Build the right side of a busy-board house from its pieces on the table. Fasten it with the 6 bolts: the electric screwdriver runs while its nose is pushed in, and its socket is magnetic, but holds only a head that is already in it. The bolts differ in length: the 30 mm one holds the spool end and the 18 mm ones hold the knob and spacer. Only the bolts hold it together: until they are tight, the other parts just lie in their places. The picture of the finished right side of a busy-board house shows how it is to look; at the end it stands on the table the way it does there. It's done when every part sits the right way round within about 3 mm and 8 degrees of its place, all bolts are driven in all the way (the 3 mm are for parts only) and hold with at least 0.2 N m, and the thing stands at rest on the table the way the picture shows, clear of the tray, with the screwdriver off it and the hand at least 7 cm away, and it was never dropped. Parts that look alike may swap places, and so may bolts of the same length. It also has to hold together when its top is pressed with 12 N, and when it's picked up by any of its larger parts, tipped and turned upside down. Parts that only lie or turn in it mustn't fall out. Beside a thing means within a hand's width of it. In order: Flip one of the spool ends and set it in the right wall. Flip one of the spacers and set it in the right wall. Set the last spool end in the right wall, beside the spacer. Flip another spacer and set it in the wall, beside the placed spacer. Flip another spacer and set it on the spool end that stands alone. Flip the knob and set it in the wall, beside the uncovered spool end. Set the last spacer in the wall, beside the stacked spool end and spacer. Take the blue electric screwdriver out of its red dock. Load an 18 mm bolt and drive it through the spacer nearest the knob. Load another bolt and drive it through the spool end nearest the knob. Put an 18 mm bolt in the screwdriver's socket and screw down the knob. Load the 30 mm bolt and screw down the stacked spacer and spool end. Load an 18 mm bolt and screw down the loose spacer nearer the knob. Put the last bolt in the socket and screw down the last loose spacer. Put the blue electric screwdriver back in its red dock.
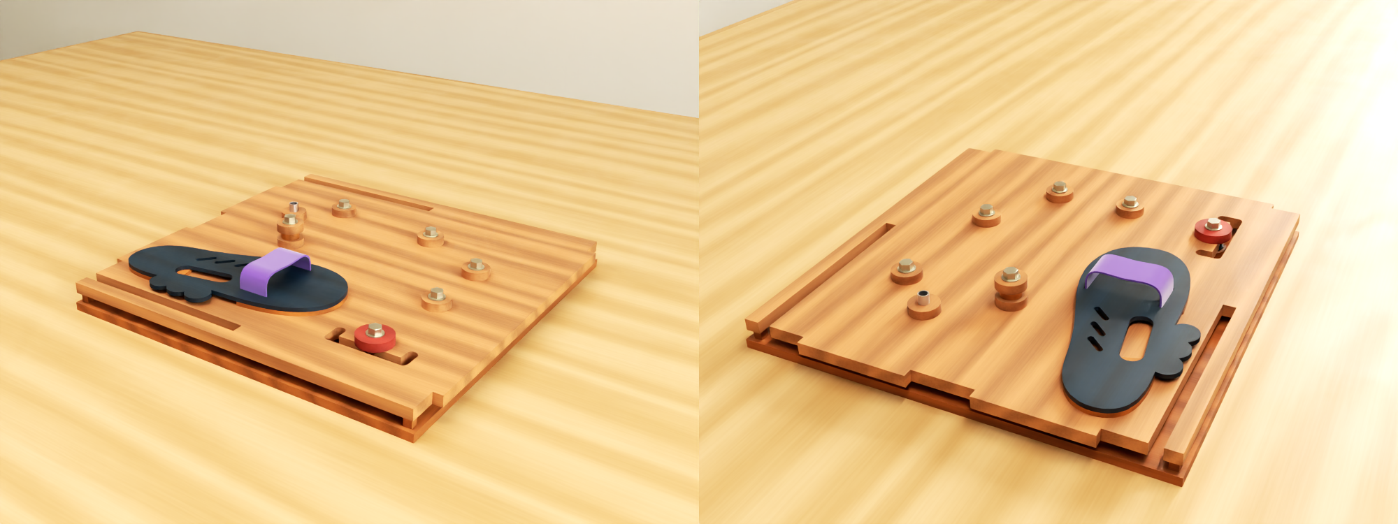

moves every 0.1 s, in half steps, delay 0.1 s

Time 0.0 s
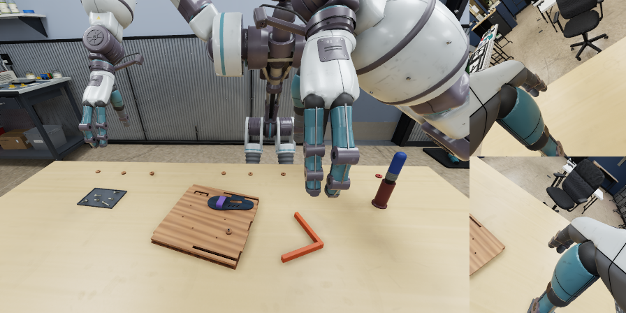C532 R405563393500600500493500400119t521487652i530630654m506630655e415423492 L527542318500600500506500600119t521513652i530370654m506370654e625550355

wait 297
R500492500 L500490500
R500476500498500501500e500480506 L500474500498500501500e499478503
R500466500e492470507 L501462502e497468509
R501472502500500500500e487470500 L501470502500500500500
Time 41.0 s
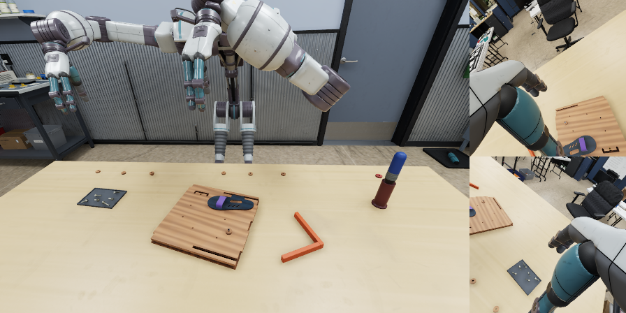C532 R357549429510599499528496404119t521486652i530630654m506630654e319497565 L475536388500600500507500600119t521514652i530370654m506370654e573545427

R534476449500480502500
R534468449500480502500
R535468453498480504500
R537464457498480504500
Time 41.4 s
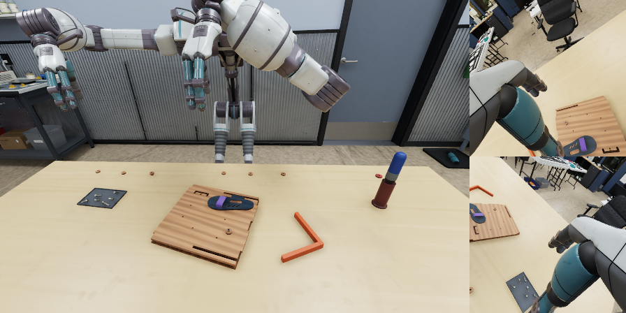C532 R364543419508600500543496410119t521486652i530630654m506630654e317507549 L476537388500600500507500600119t521514652i530370654m506370654e573545427

R535462461498482504500e501524428
R533464463500482504500e503514432
R532464468498484506500 Le500502498
R532470472498484506500e506506441
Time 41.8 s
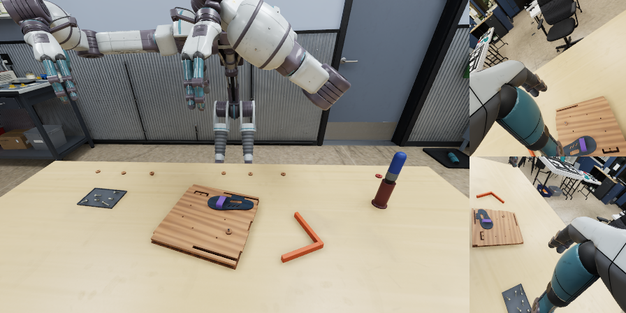C532 R372535411505600500555497416119t521486652i530630654m506630654e317512533 L475536388500600500507500600119t521514652i530370654m506370654e573544427

R528472476500486504500 Le498508496
R522460478498488504500e505486458
R523486486500490504500
R519468487498492504500
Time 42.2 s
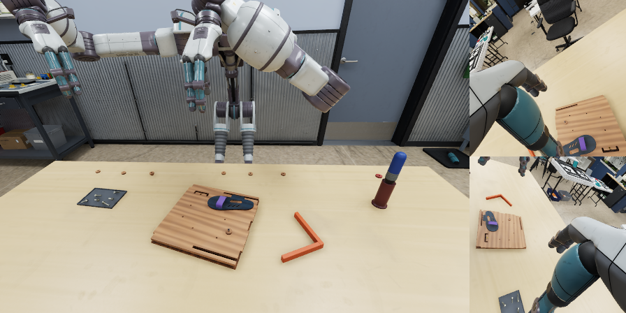C532 R377529406502600500562499422119t521486652i530630654m506630654e319511524 L476536388500600500507500600119t521514652i530370654m506370654e572545427

R515482491500494504500
R510492493500496502500
R504496496
R500500498500498500500
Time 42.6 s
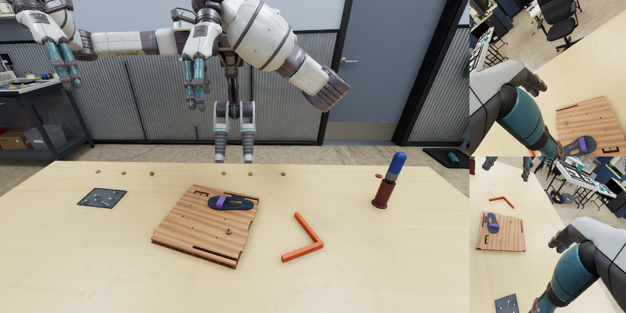C532 R379526404500600500565500424119t521486652i530630654m506630654e319511520 L476537388500600500507500600119t521514652i530370654m506370654e573545427

hold
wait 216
Rm500499500
Ri498500500m500485501
Ri495500500m500448485
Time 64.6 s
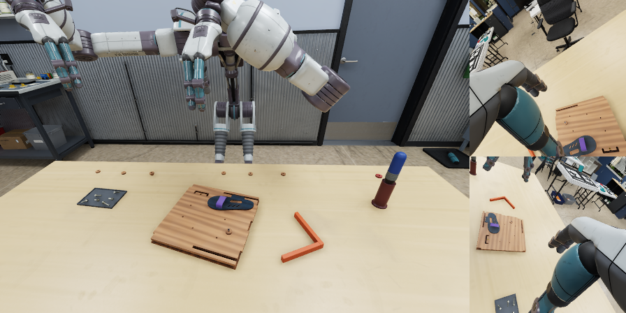C532 R379526404500600500565500424119t521486652i530630654m506629655e320511519 L476537388500600500507500600119t521514652i530370654m506370654e573545427

Ri493500499m502431456
Ri494500499m503449447
Rm502479462
Rm501495484
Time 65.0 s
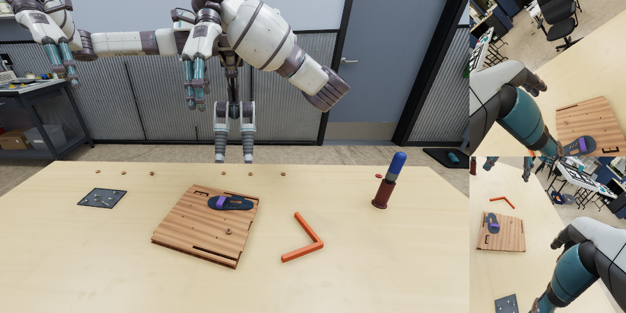C532 R379526404500600500565500424086t521486652i522629653m508556606e320511519 L476537388500600500507500600119t521514652i530370654m506370654e573545427

Rm500498492
Rm500500494
hold
hold
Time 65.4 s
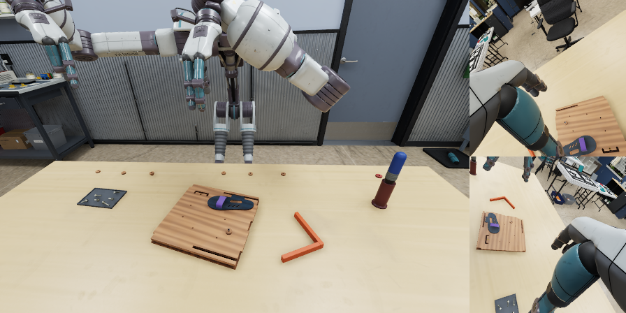C532 R379526404500600500565500424085t521486652i522629653m508554593e320511519 L476537388500600500507500600119t521514652i530370654m506370654e573545427

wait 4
R502506504t500503501i500490502
R505520508500498500500t500506501i500487502
R507540514t500509501i500486501
R512558521500496500500t500510500i500489500
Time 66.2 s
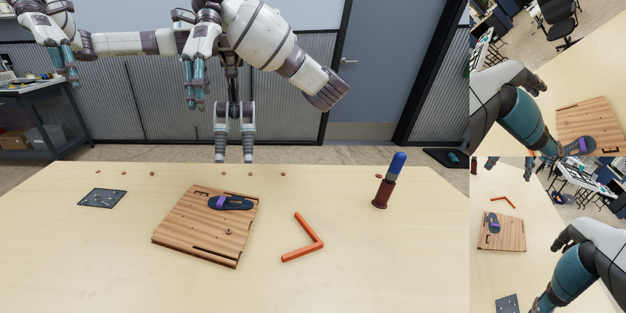C532 R380529405500600500566500425075t522491653i522618654m508554593e319512522 L476537388500600500507500600119t521514652i530370654m506370654e573545427

R516572527500494500500t500510500i500490500
R520582529500492500500t500510500i500490497
R520588529500492500500t500510500i501489491
R520590531500492500500t500510499i502490486
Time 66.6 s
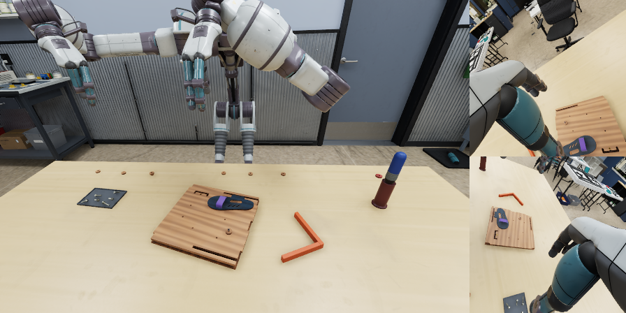C532 R384546411499600500570501428054t522504653i522603652m508554593e318514529 L476537388500600500507500600119t521514652i530370654m506370654e573545427

R520590533500492498500t500510495i502491485
R522590532500494498500t501510487i502492490
R522590532500494500500t502511482i501491496
R522590532500492500500t502509486i501497499
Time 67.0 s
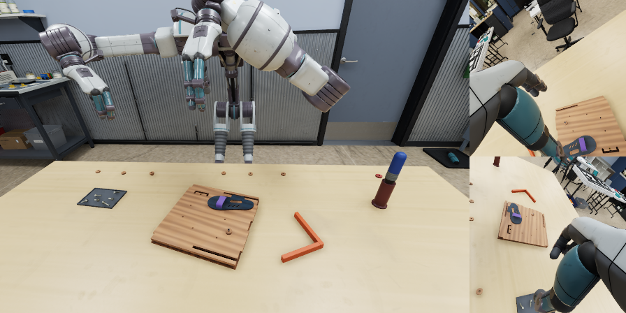C532 R388566418499600500573500432033t523519644i525590635m508554593e317515535 L476537388500600500507500600119t521514652i530370654m506370654e573545427

R522590530500492500500t501508493i501497500
R518590531500492500500t500509498i500497500
R518590531500492500500t500500502i501496499
R518590531498494498500t501507499i502489496m500500497e500502504
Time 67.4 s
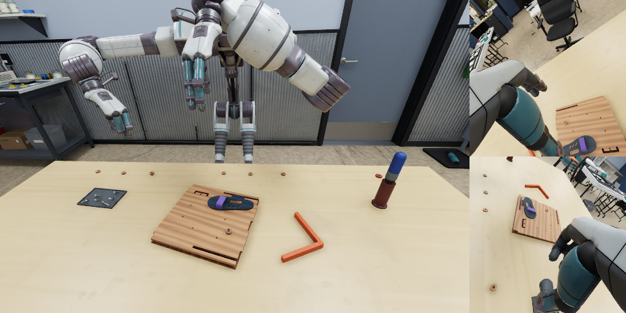C532 R393586425499600500577501437019t524530634i525585635m508554593e317517537 L476537388500600500507500600119t521514652i530370654m506370654e573545427

R518592533500494498500t502516493i503481492m500499496
R519590535500492500500t502519492m500500496
R523594536500492500500t499497501i498510504m500500503
R518592531498494500500m500500503
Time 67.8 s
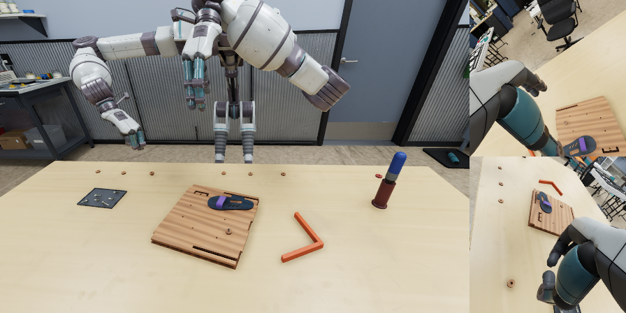C532 R397606432500600500581500441000t526545628i529567628m508554588e317519536 L476537388500600500507500600119t521514652i530370654m506370654e573545427

R514590525498494500500m500500503
R507584516
R502574506
R502556502500500500500t500499500
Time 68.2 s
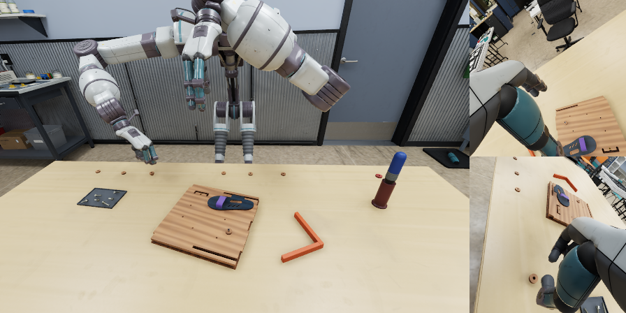C532 R400625437499600499583500444015t524533633i526583635m508554592e318525533 L476537388500600500507500600119t521514652i530370654m506370654e573545427

R500536500
R500514500
Rm500500501
hold
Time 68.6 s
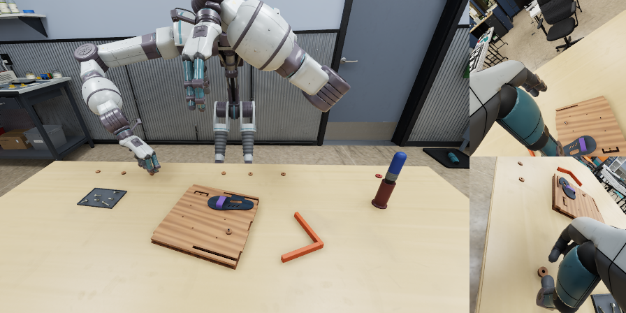C532 R400631437500600500583500444015t524533633i526583635m508554592e319527532 L476537388500600500507500600119t521514652i530370654m506370654e573545427

hold
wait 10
R500502500t500502500i500498500
R502508504m500500499
R504514506t500503499i500497499m500500496
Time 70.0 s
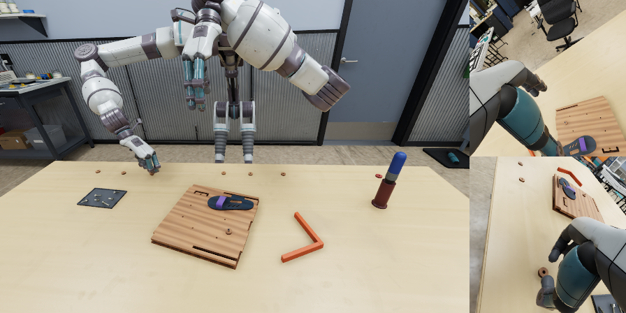C532 R400632437499600499583500444014t524534633i526583635m508554593e319527532 L476537388500600500507500600119t521514652i530370654m506370654e573545427

R504514504t500503499
R502514502i500498499m500500496
R500512500t500499501i500501501m500500503
R498510500
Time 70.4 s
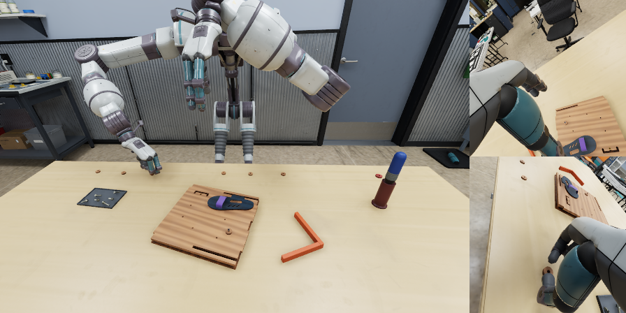C532 R401635438499600500583500444010t524537632i526580634m508554589e319528531 L476537388500600500507500600119t521514652i530370654m506370654e573545427

R498506500
hold
hold
Rt500504500i500496500
Rt500505500i500495500
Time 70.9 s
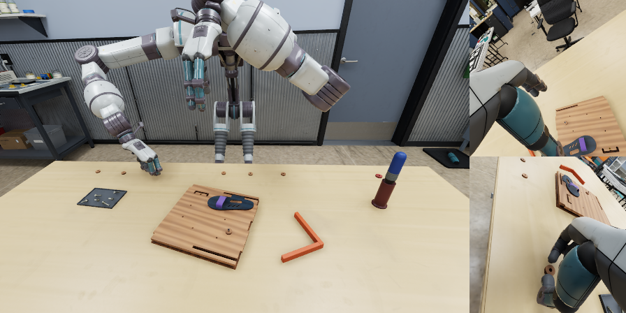C532 R401636438499600500583500444012t524535633i526581635m508554593e319529531 L476537388500600500507500600119t521514652i530370654m506370654e573545427

Ri500495500
Ri501495500
Ri501495500
Rt500502500i501495500
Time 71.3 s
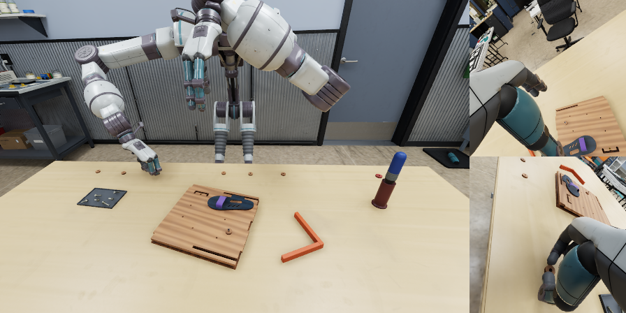C532 R400636438499600500583500444004t524540633i527575635m508554593e319529531 L476537388500600500507500600119t521514652i530370654m506370654e573545427

Rt500499499i500499499
R500502500t500502498i500498498m500500497
Rm500499496
Rt500504499i500497499m500500496
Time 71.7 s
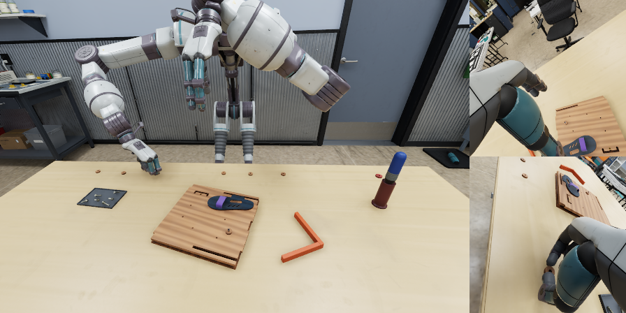C532 R401636438499600500583500444004t524539633i527574635m508554591e319529531 L476537388500600500507500600119t521514652i530370654m506370654e573545427

Rm500500496
Rt501504499m500500496
Rm500500496
Rm500500496
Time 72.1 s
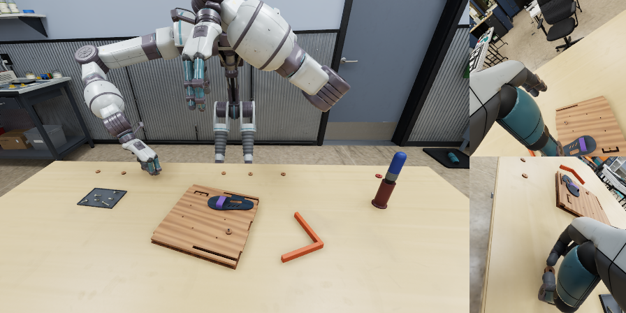C532 R401636438499600500583500444004t524540633i527574635m508554585e319529531 L476537388500600500507500600119t521514652i530370654m506370654e573545427

Li498500500m500510500
Rm500501498 Li496500500m500536493
Rm500501498 Li494500499m501563468
Li494500499m502557448
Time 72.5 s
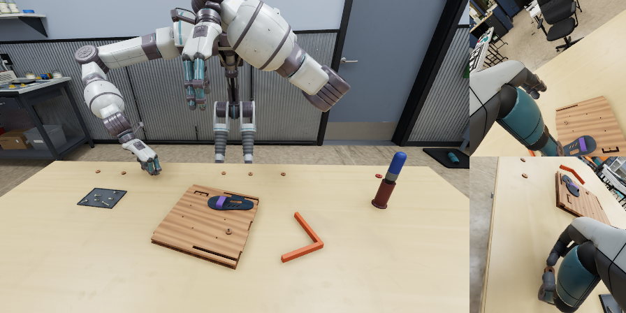C532 R400636438499600500583500444004t524539633i527574635m508554582e319529531 L476537388500600500507500600109t521514652i527371653m506398650e573545427

Ri501496498 Lm503533451
hold
Lm501503489
hold
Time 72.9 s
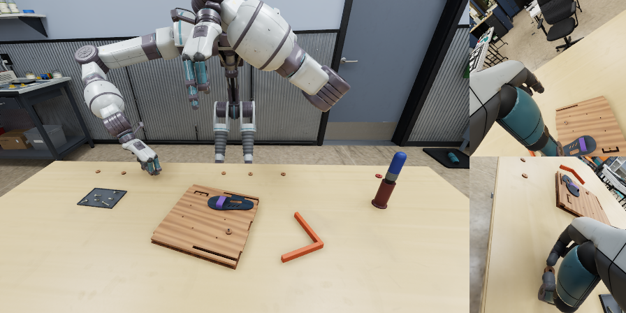C532 R400636438499600500583500444004t524539633i527574635m508555581e319529531 L476537388500600500507500600086t521514652i522371653m508445595e573545427

hold
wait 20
Rt501503499
hold
hold
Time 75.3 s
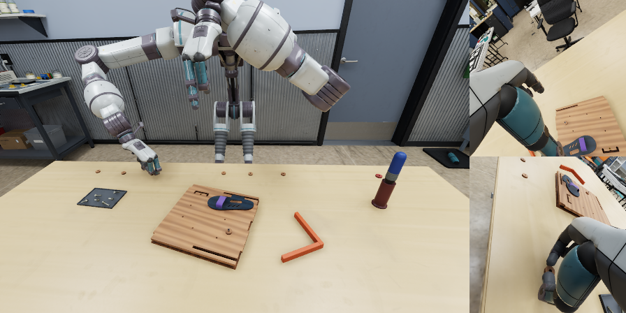C532 R400636438499600500583500444004t524539633i527574635m508555581e319529531 L476537388500600500507500600086t521514652i522371653m509445593e573545427

hold
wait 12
R500500500 Lt500499500i499507502
R500486500 L502504496500502506500t500496501i500512502e514502505
R500466498 L505506492499506512500t500493501i500513501e533506512
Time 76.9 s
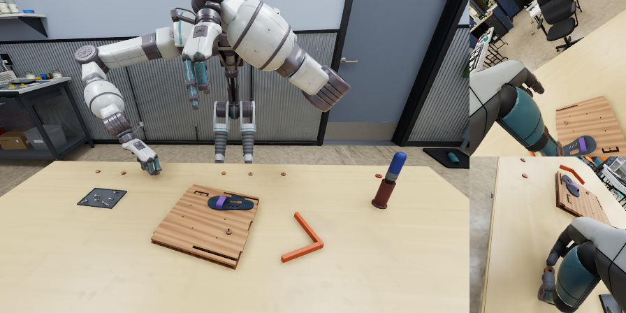C532 R400635438499600500583500444005t525539633i527574635m508555581e319528531 L475537388499600500507500600080t522512652i521378654m509445593e574545427

R504440498 L513510487499508518500t500491501i500511500e554508520
R510420497498498496500 L515514483500510526500t500490500i500510500
R523416482491494491500 L517518481500512530500t500490500i500510500e559544538
R539426463485492483500 L517522479500514534500t500489500i500511494
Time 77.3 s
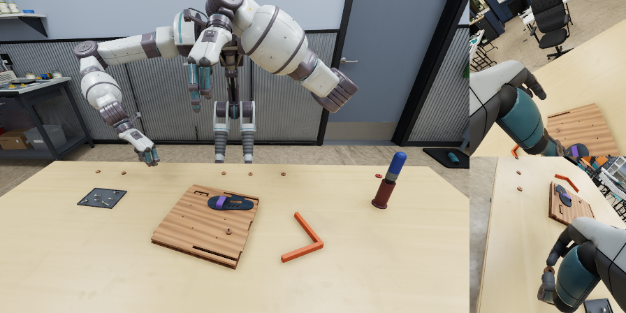C532 R403619436503600496584496445005t525539633i527573635m508555581e318523535 L477540384482598501515502599060t522499653i522393654m509445593e585550433

R548442448480490477500 L516522475500514534500t499489500i501510488
R552456442478488476500e504512472 L516524475500514534500t500490498i503509484
R554464444476488474500t500504499 L516524475499514536500t501490491i503508487
R552466446474488474500 L516524475499512536500t502489484i502509493
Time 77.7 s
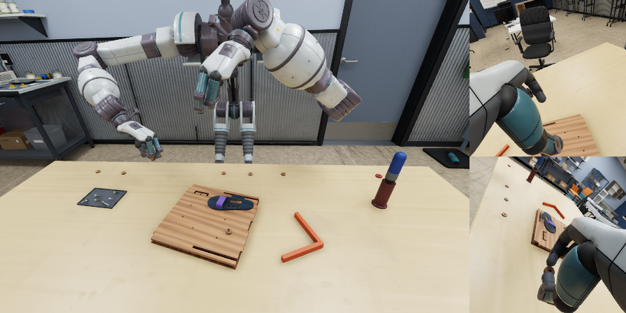C532 R415608424520596482585473455005t525539633i527573635m508555581e319525530 L479544379459591504525507597039t522485650i525407637m509445593e595563443

R553468450474488474500 L516524477501512536500t502491483i500504498
R552466448474490474500 L517522479501514536500t501492489i500503500
R554464444476488474500 L516524477498514534500t500494495i500502500
R556464442476488474500 L514526475498514534500t500498499
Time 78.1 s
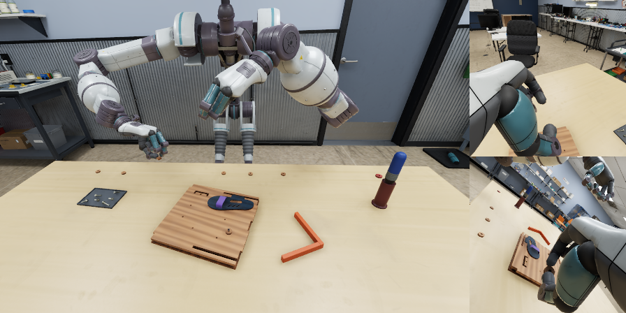C532 R427600412540586468582451470004t525539634i527573635m508555581e321535523 L482548375438578509532514594024t524474634i525413635m509445593e600574454

R556464442474488474500 L514528475501512536500t500499500
R554466444474490474500 L514526475501512536500t500498500
R554466446476490474500e550618474 L512526477498514534500t500499500i500502500
R554468446476488474500e569642477 L512526475498514534500t501495498i501506498m500500498
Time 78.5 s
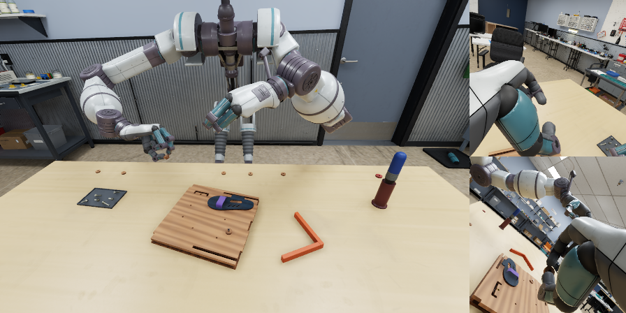C532 R440590400558570458572432487004t525539634i527573635m508555581e329555516 L484553370422560516537524590022t524472633i525414635m509445593e599584462

R552470446476488474500e584648474 L512528475500512534500t501491498i502509497m500501496
R550468444476490474500e598640469 L512526475500512534500t500499500i500498500m500500501
R552468444476490476500 L510526475500514534500
R554468444476490476500 L510524475500514534500
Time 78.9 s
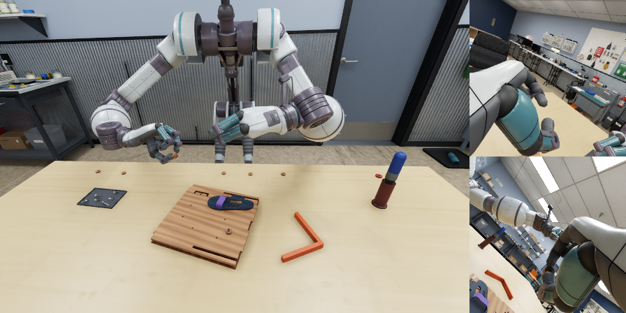C532 R451582388573550453559419506004t525539634i527573635m508555581e348583509 L486557365412540525539533586017t524468633i526416634m509446592e590594466

R556468442476490474500 L508526475500514534500
R556466442476490474500 L508526475500514534500
R556464442476490476500 L508528475500514532500
R556464440474490476500i500497499 L510526473500514532500
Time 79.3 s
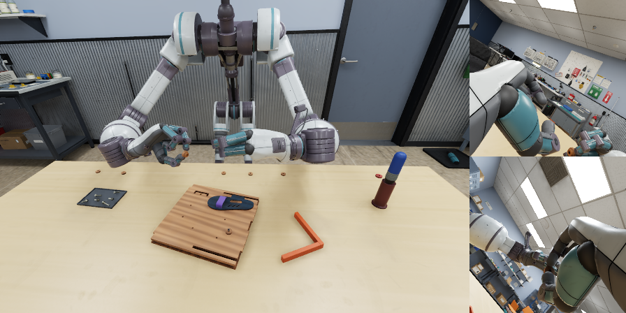C532 R464574375585526453541413526004t525539634i527573635m508555581e370596494 L488562360407517534538543582019t524469633i526415635m509445593e575601466

R552468442476490478500 L499522482500512530500
R548472448480490479500e617524431 L481520491500510524500
R539476459485492483500e615524448 L470512504501506514500
R534482471489494487500e593514461 L467504512500504506500
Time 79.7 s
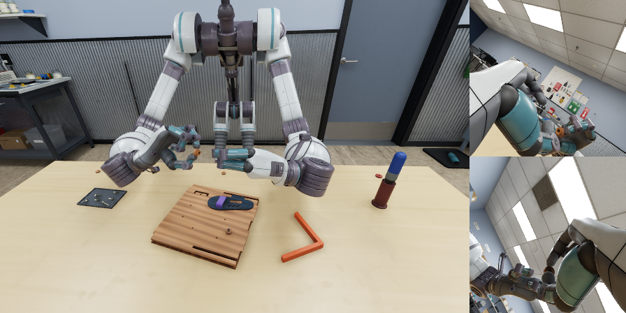C532 R474567364591505458524413542004t525540634i527574635m508555581e395601479 L485565358409500541535550579019t524469633i526415635m509445593e563603464

R521486484491498493500 L479500512
L490498505
hold
hold
